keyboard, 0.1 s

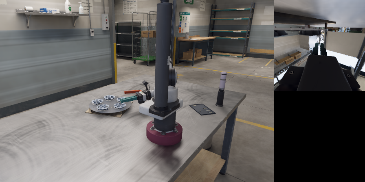R -88 430 1063, -94 10 -34, 33 -7 -94, 6. Camera 510, 0 33 94, 100 1 0

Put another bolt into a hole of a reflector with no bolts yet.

> d1 x1
